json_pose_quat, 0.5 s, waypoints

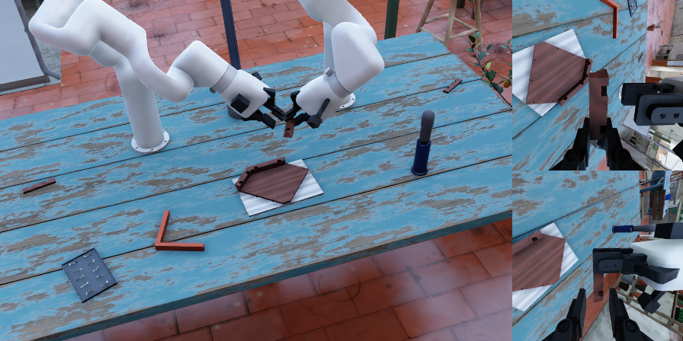R 397 5 251, 31 66 -69, 30 62 73, 31. L 384 74 222, -31 -66 -68, -28 -63 73, 18. Camera 1536 -288 1113, -73 15 -67, 27 96 -7
{"right": {"position": [0.397, 0.005, 0.251], "rotation": [0.085, 0.203, 0.896, 0.386], "gripper": 0.031}, "left": {"position": [0.384, 0.074, 0.222], "rotation": [0.387, 0.897, -0.193, -0.089], "gripper": 0.018}}

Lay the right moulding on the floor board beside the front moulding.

{"right": {"position": [0.408, 0.032, 0.226], "rotation": [0.084, 0.202, 0.896, 0.386]}, "left": {"position": [0.384, 0.073, 0.222], "rotation": [0.388, 0.897, -0.193, -0.088], "gripper": 0.000}}
